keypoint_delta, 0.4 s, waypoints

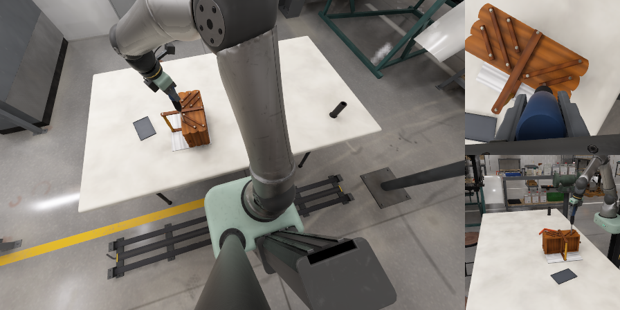R -233 464 463, 16 97 17, 73 0 -69, 34. Base. Camera 793, 0 91 40, 100 0 0

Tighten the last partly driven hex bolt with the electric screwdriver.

R502499499504501493492501510 B500500500
